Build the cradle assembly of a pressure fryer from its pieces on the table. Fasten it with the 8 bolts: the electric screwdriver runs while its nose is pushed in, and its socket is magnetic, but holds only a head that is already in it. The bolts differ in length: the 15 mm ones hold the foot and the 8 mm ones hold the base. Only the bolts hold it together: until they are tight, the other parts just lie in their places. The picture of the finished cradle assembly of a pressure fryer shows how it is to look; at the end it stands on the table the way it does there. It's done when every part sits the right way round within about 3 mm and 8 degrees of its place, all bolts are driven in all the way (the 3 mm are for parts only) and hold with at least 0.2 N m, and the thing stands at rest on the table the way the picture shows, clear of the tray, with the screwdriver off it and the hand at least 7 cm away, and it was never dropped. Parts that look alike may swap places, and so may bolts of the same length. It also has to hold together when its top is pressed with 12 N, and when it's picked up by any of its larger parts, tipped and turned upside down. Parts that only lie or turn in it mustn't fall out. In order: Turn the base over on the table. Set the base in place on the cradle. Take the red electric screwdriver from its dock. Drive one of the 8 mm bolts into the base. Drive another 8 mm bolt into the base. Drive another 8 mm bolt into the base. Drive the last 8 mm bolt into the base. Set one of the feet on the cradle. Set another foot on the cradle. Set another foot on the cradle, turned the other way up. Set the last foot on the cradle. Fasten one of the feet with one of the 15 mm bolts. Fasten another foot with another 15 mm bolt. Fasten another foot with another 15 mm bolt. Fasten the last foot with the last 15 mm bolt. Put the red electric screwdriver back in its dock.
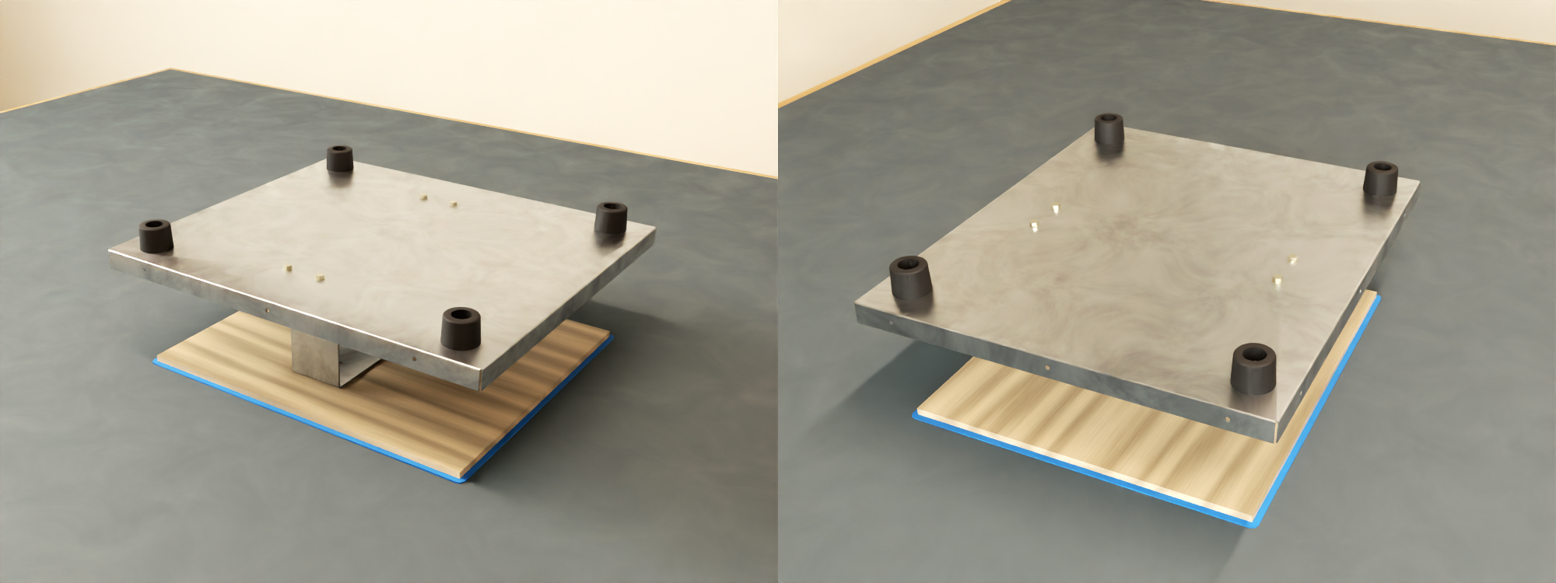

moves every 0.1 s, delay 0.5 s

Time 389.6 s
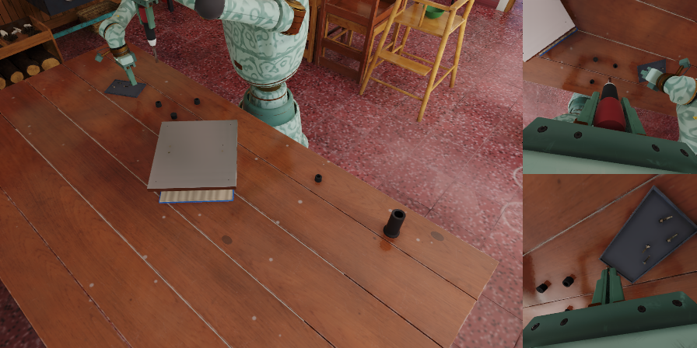C548 R367730584521596481437528572002e377670664 L402658563499600500424499565038e462622527

R511474494470475497500
R512474493469476499500
R514474492468478501500
R516476491467480501500
R519481489466482502500
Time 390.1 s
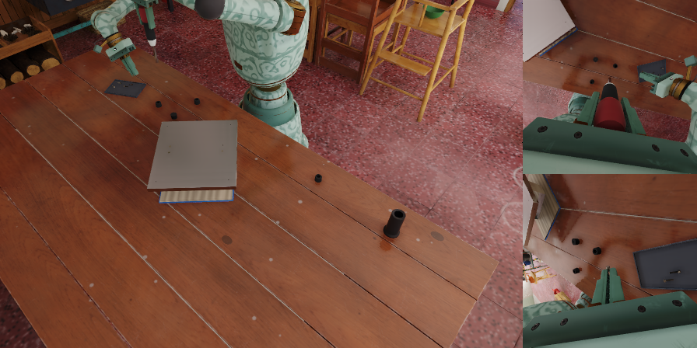C548 R373716581547578459418555512002e377672670 L402658563499600500424499565038e462622527

R521485488465484503500
R524490488463486503500
R525494487466489503500
R525496486473493503500
R525498484482496502500
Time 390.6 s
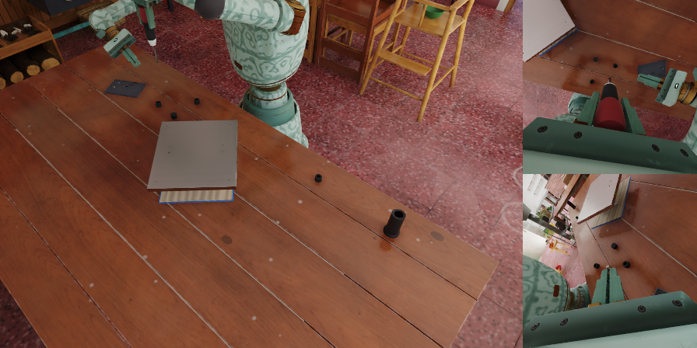C548 R381703576565549443424542450002e379678671 L402658563499600500424499565038e462622527

R528500481491498501500
R527500480
R521500484
R513500490
hold
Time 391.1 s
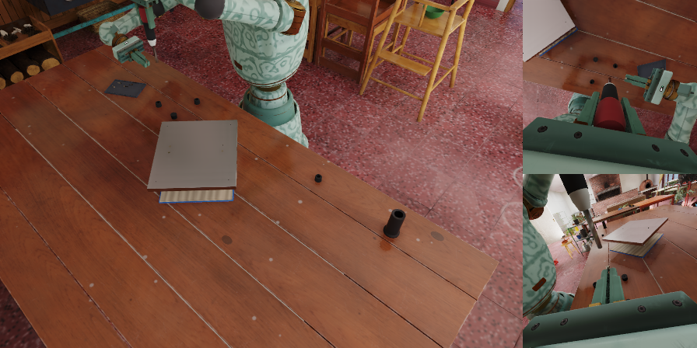C548 R393699569574521436434503425002e384690669 L402658563499600500424499565038e462622527

hold
hold
hold
R501499500
hold
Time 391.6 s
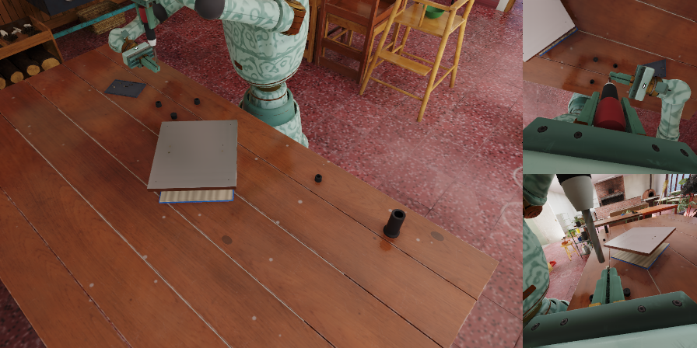C548 R402700562575519436435501424002e386693665 L402658563499600500424499565038e462622527

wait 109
L500500500
L500501498
L499502497
L499503496
L500503497
L501502499
L501502501
L501502502
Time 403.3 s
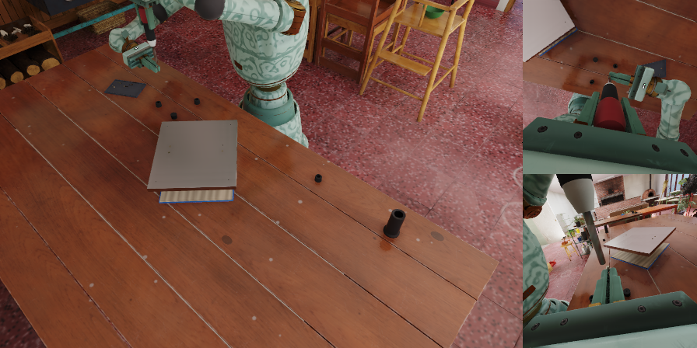C548 R402700562574519436435501424002e386693665 L401659563499600500424499565038e461623526

L501501501
L501502500
L501502500
L501503500
L500503500
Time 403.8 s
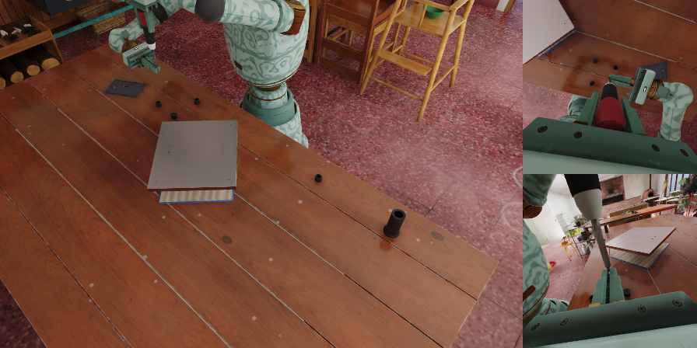C548 R402700562574519436435501424002e386693665 L401661562499600500424499565038e461624525

R501497501 L500504500
R500496501498500498500 L500503501
R500496500497500496500
R501497500496500495500
R502497499495500494500
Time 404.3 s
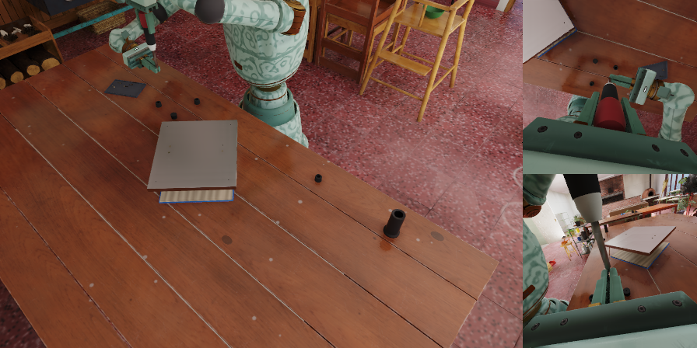C548 R402700562574520436435501424003e386693665 L401662562499600500424499565038e461625525

R502498499494500494500
R502497499494500494500
R502497500496500495500 L501500500
R501497500 L501498500
L500497500
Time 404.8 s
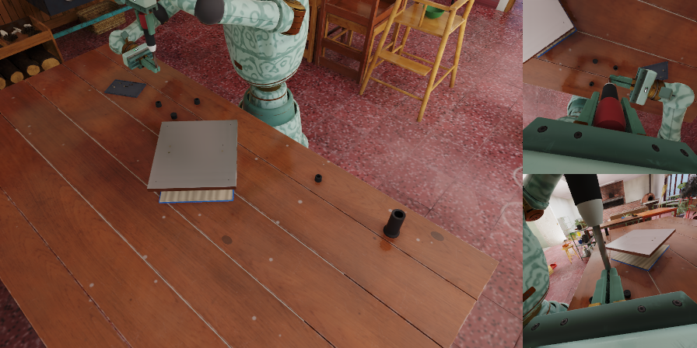C548 R402700562575515435435501424003e387694665 L401663562499600500424499564038e461625525

hold
hold
hold
hold
hold
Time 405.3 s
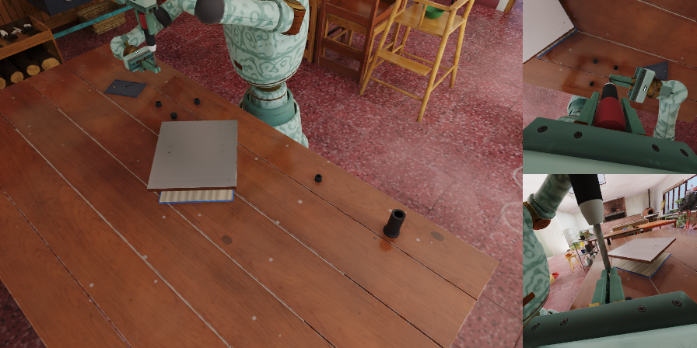C548 R402699561576504435434501424003e389698664 L401662561499600500424499565038e461625525

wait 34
R501499500499500500507 L501499501
hold
R501499500 L502498501
hold
hold
hold
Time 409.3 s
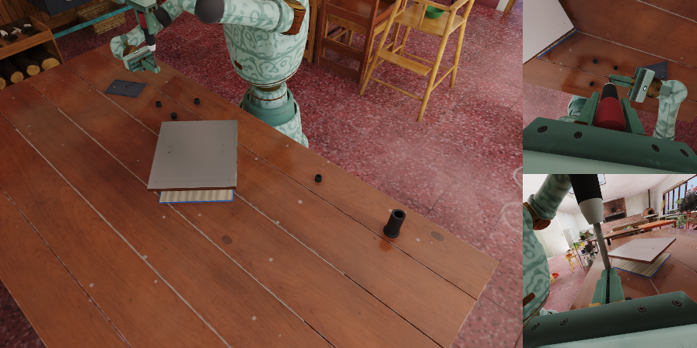C548 R402699561576504435435501424009e389698664 L401662561499600500424499565038e461624525

hold
hold
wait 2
R499499502 L501496500
R495499505 L503491499
R487498511 L508488494
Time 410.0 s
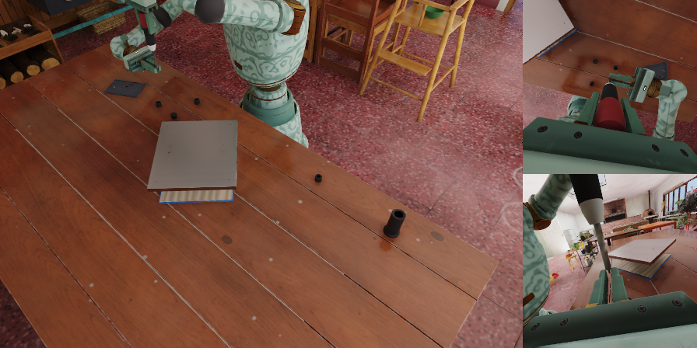C548 R402699561576503435435501424009e389698664 L401662561499600500424499565038e461624525

R477497519 L517490482
R469497526 L525494470
R464498531 L531495463
R463499533 L533496460
R465499532 L534498459
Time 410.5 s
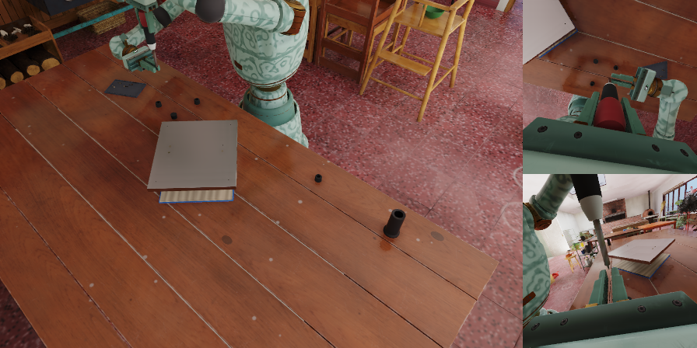C548 R399699564575503434434501425009e389697665 L402659560499600500424499565038e463623524

R471500527 L534500457
R481500519 L534499457
R489500511 L534499457
R496499505 L534501457
L534506457
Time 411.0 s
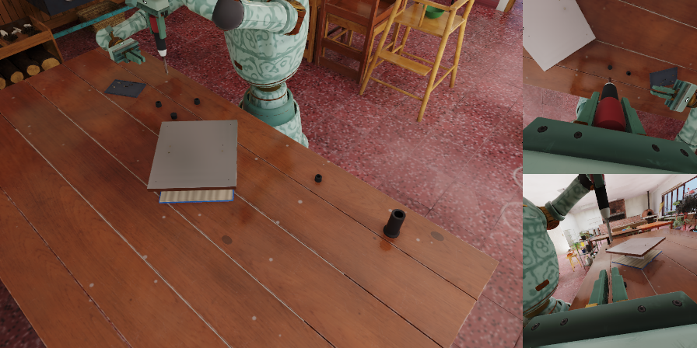C548 R381698579575503434434501425009e385691671 L417658542498600500424499565038e479623508

L535512459
L535516461
L535517461
L534517460
L534516461
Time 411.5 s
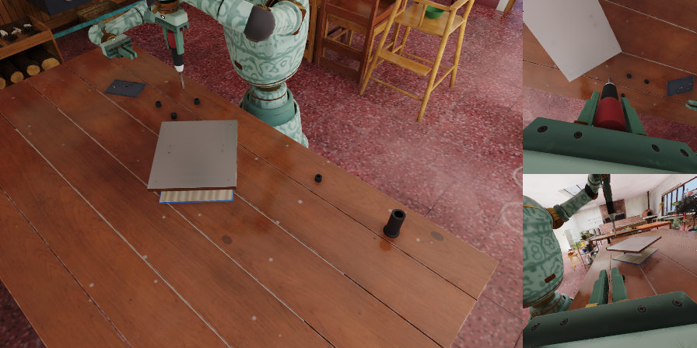C548 R375698585575503434434501425009e384689672 L434660519499600500424499565038e501625496

L534516461
L533516461
L529516465
L524515472
L517514481
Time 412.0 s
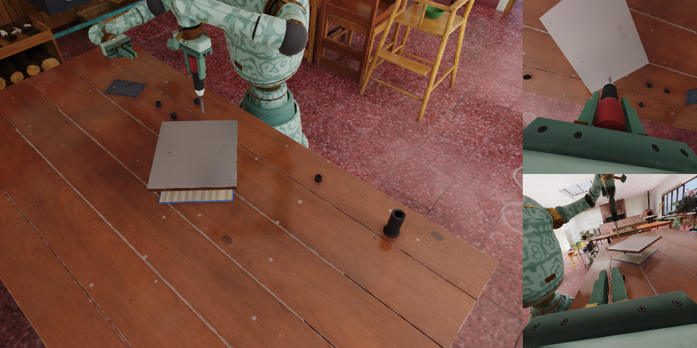C548 R375699585576504435434501424009e384689672 L452669498499600501424499565038e523633491

L509512491
L503509497
hold
hold
hold
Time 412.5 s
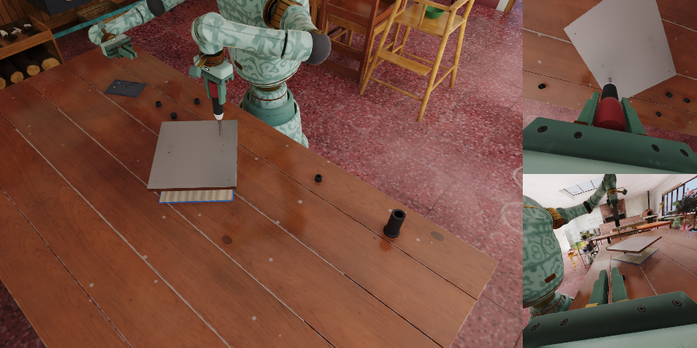C548 R375698585576504435434501424009e384689672 L466678481499600500424499565038e536639491

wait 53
L500499500
L499501499
L498501499
L497501498
hold
L499499500
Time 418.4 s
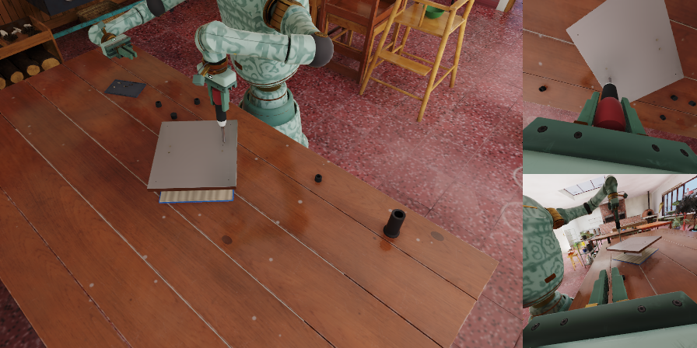C548 R375699585576504435434501424009e384689672 L466681480499600500424499565038e537640491

L500499500
L501500500
hold
L502499502
L501499502
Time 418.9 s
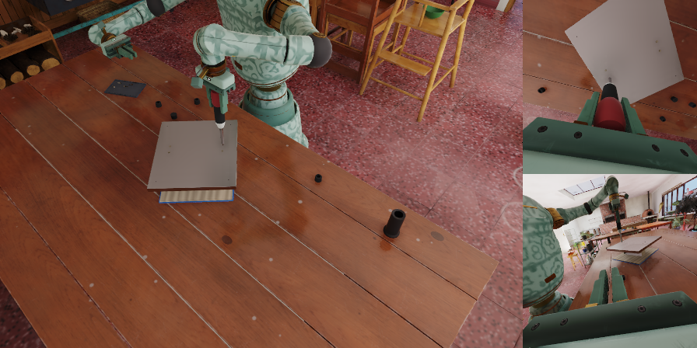C548 R375699585576504435434501424009e384689672 L465682479499600500424499565038e536640491

L499499501
hold
L500498500
hold
L502498500
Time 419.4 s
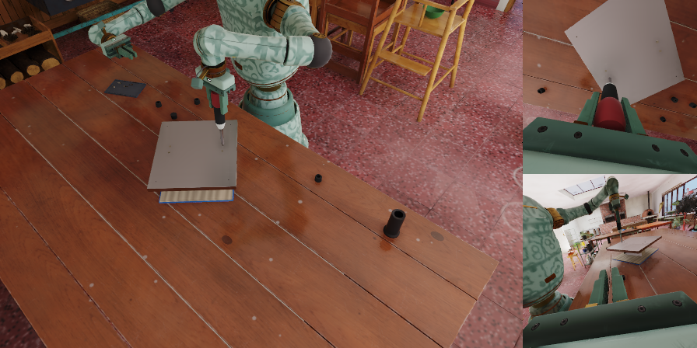C548 R375699585576504435434501424009e384689672 L465682479499600500424499565038e536641491

L502499500
L501499501
hold
hold
hold
